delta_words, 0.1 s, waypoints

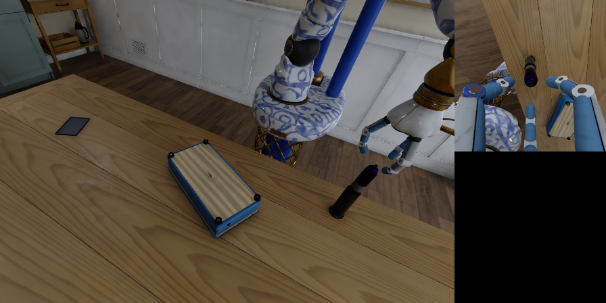R 405 327 369, -1 100 1, -95 -1 -32, 60, tips 0 -38 147, 33 19 147, -33 20 147. Base. Camera 577, 6 68 73, 100 -9 0

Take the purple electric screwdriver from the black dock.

R down 2 close 1t500498500i501501500m498500500 B500500500
